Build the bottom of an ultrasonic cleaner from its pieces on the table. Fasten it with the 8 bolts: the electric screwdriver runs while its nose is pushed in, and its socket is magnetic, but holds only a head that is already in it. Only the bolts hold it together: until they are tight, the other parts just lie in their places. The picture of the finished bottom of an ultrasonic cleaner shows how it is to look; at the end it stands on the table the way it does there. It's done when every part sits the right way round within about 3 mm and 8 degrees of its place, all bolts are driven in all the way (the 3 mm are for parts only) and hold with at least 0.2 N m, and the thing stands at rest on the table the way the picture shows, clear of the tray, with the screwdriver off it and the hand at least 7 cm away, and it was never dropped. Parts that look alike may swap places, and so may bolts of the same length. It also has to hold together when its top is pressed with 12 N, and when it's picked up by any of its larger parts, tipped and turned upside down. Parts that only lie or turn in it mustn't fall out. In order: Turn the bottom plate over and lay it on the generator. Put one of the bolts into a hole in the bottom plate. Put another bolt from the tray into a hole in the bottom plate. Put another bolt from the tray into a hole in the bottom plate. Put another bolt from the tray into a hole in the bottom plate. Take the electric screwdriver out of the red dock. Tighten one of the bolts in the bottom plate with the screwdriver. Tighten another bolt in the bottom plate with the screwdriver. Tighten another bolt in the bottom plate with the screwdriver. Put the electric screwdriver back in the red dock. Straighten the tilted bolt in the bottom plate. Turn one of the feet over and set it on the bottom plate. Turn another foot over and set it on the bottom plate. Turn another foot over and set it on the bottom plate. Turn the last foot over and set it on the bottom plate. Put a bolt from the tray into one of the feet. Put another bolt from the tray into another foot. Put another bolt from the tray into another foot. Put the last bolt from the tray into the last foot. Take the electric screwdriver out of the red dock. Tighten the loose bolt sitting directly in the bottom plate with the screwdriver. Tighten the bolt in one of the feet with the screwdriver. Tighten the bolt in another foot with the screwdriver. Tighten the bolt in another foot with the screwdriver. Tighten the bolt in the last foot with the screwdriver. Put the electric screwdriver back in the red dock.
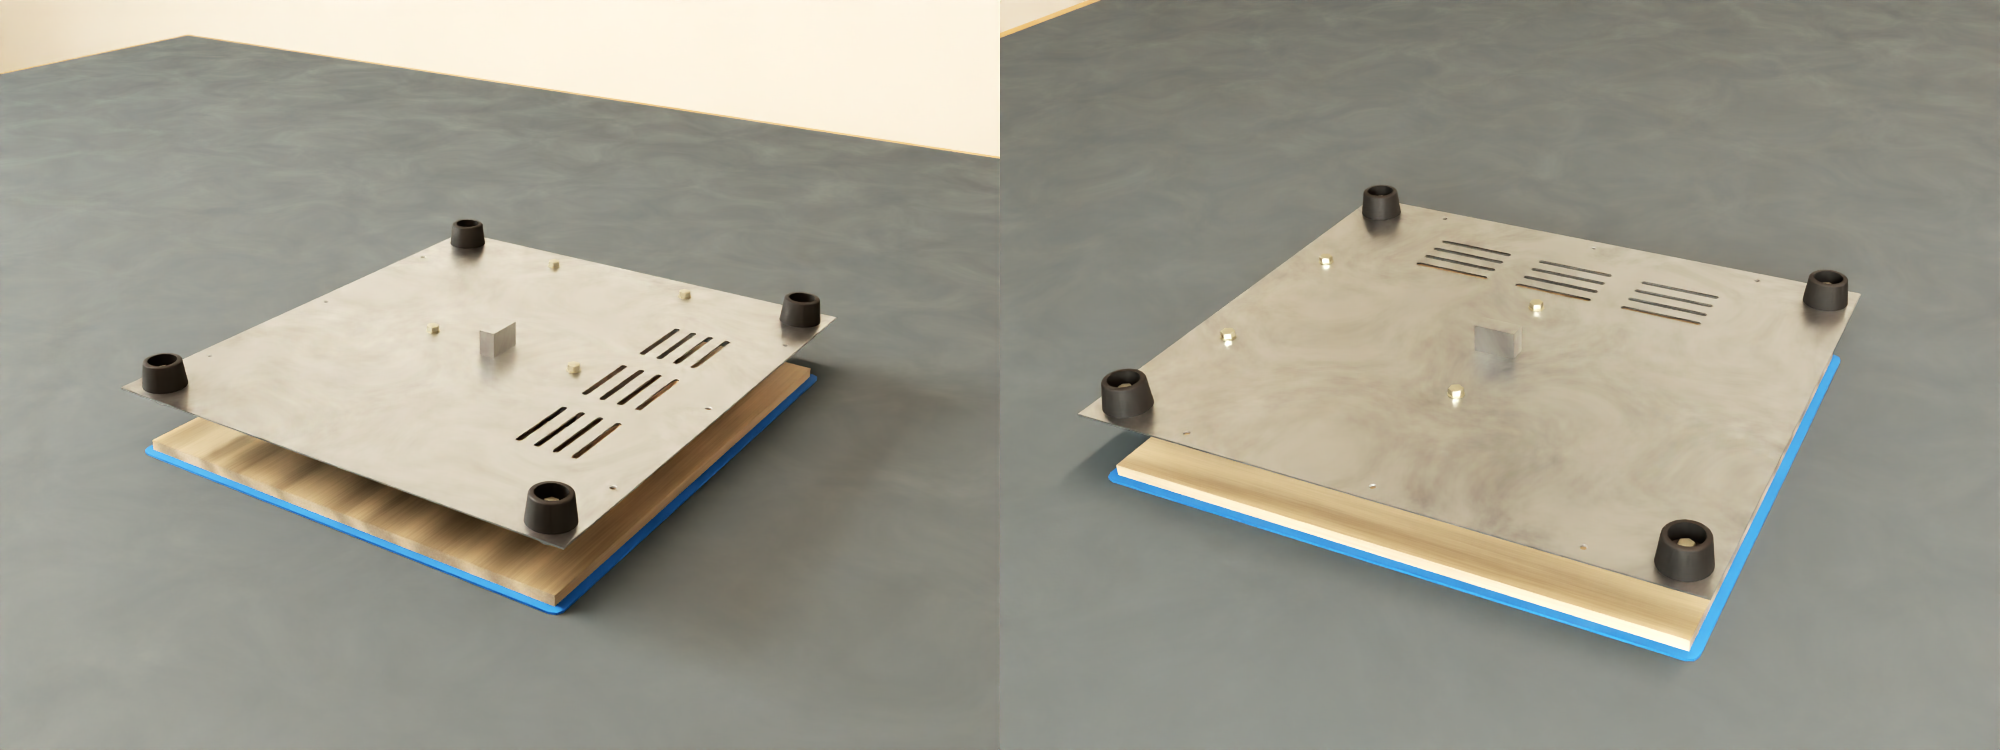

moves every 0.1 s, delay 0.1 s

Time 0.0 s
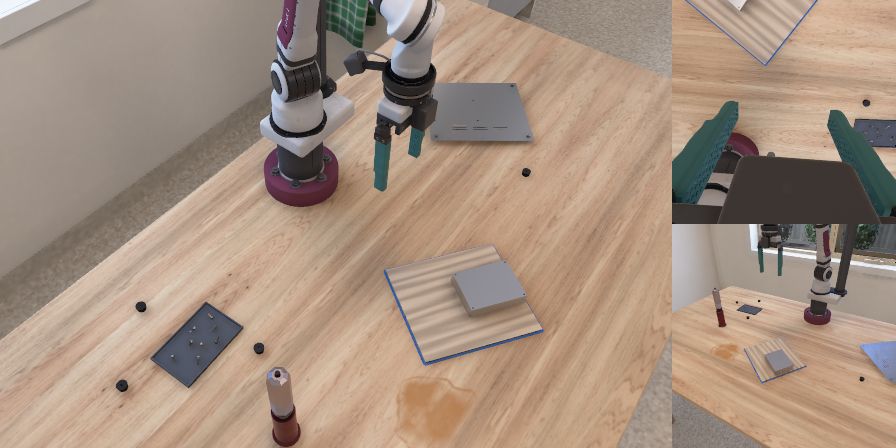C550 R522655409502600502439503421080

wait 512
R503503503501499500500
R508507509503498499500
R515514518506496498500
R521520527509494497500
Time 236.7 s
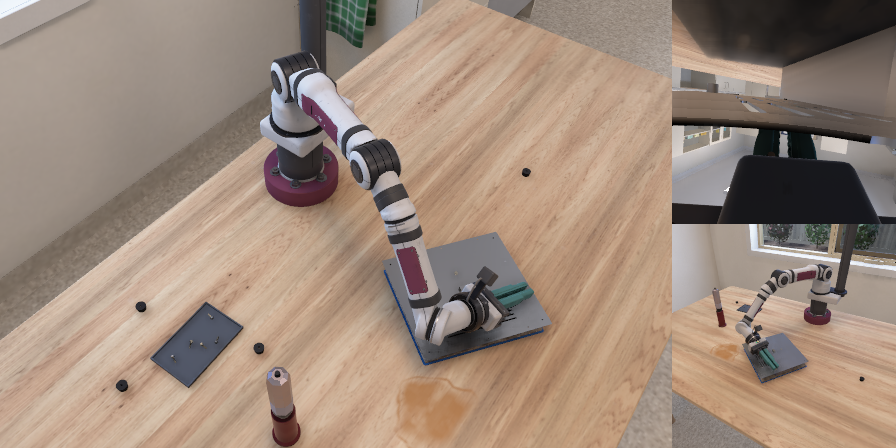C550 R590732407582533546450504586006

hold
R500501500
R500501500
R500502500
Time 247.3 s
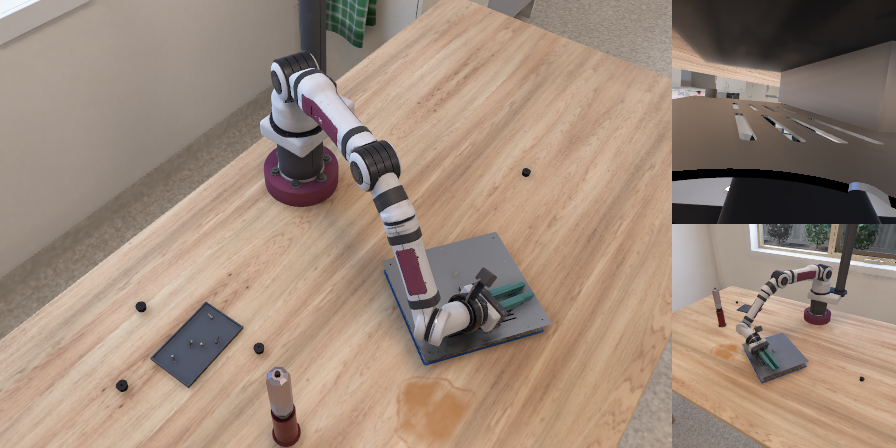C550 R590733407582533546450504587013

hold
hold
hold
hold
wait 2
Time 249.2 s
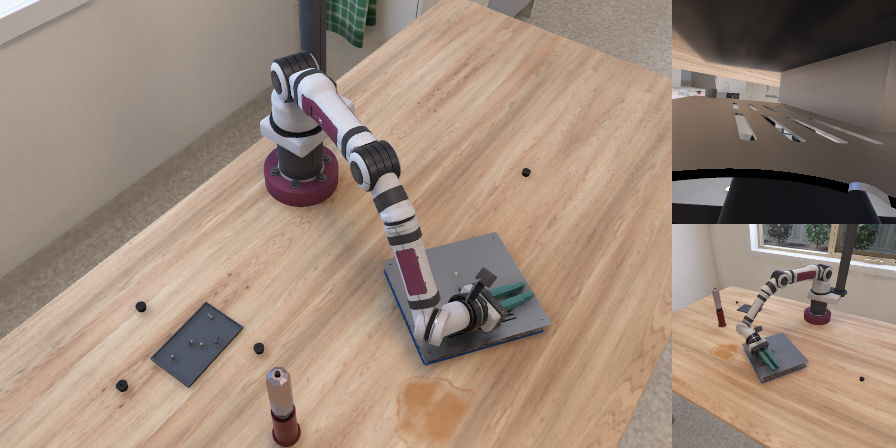C550 R590733407582533546450504587013

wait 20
R500499500
R496493499499499500500
R490487497497497501500
R476485493492495501500
R463488490488493501500
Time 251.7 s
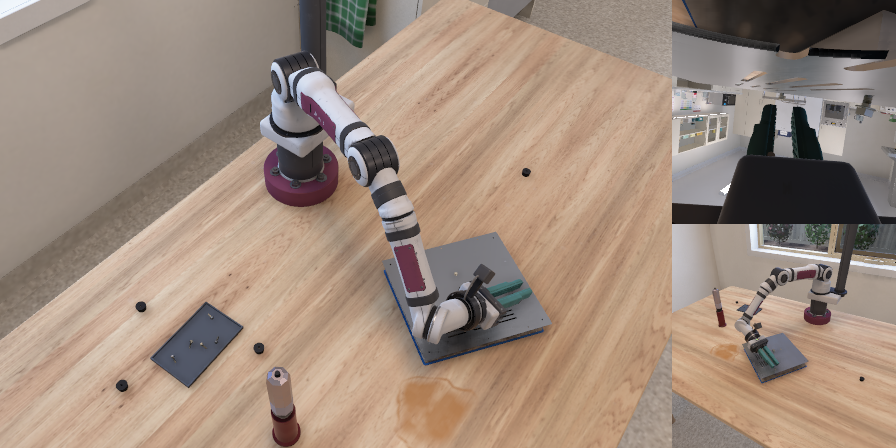C550 R587729406581535547448506585013

R453491489486491502500
R449493489486489502500
R447494489486489503500
R445495489486489503500
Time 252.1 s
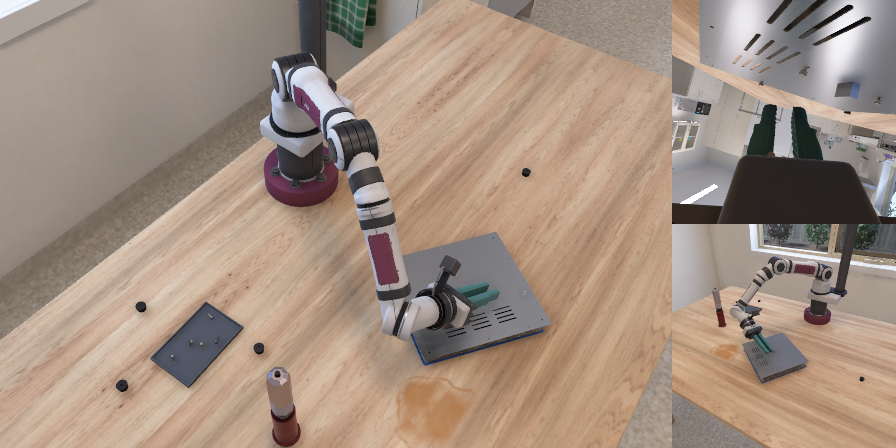C550 R568726402575546548438521576013

R445497490486488503500
R445498490485488503500
R445500490485488504500
R445501490485488504500
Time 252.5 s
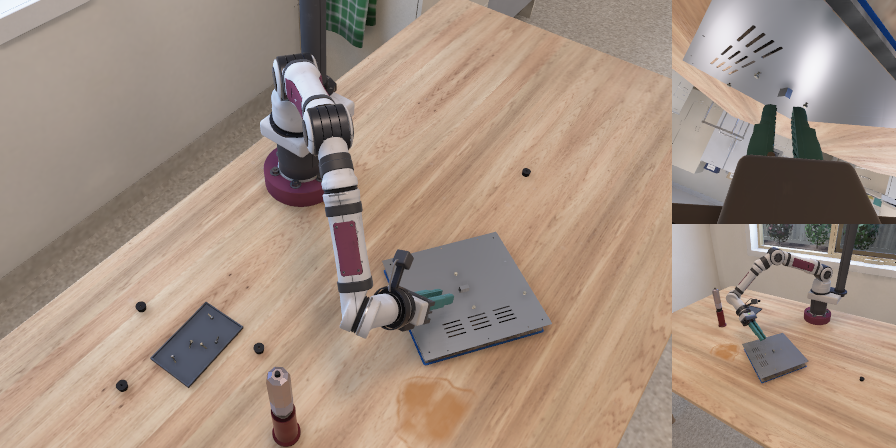C550 R545724397566558547427533560013

R445502490486488504500
R445502490486488504500
R445504490485488504500
R446505489485488505500
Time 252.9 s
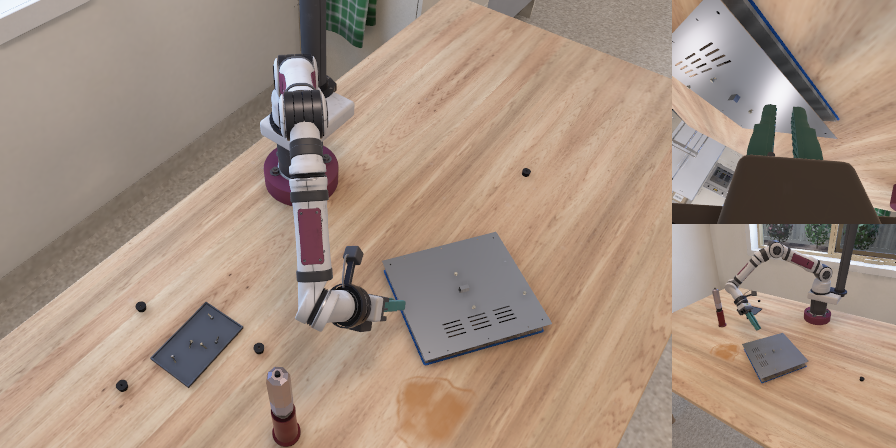C550 R523725393556571543418540541013

R446506488485488505500
R446506489486487505500
R446506490486487505500
R445506490486488505500
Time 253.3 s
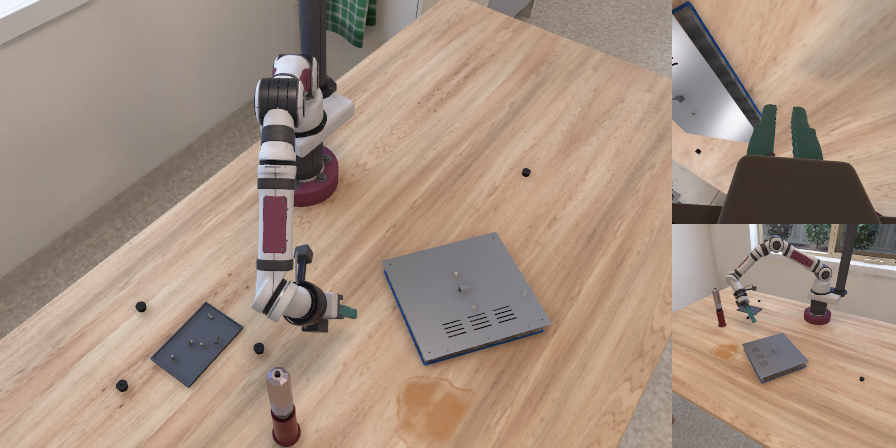C550 R501727389545582536411541518013

R445506490485488505500
R446506490485487505500
R446506489486487505500
R446506489486487505500
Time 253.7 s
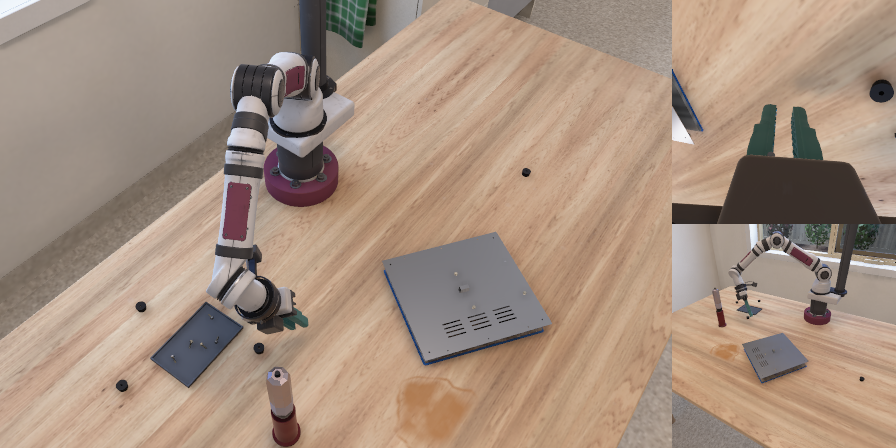C550 R479729385535590525407537494013

R445506489485487506500
R445505489485487506500
R445504489486487506500
R444503489486487506500
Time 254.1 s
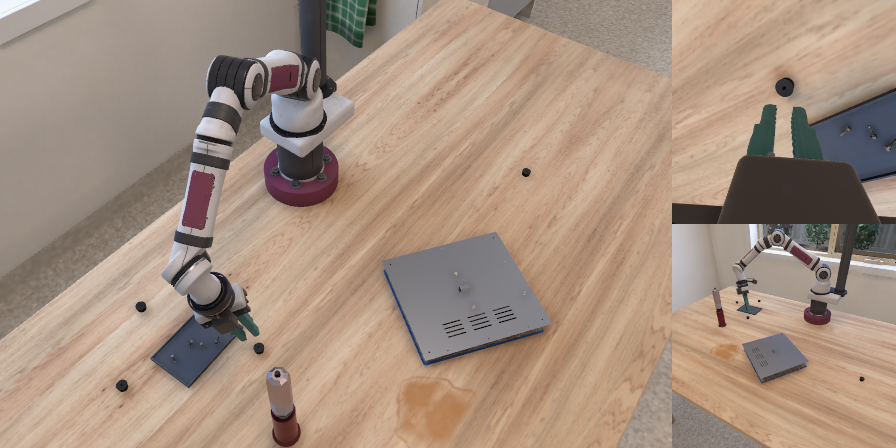C550 R454731380525596510409527468013

R443504490485487507500
R444505490486488507500
R449506492487489508500
R455508494489490508500
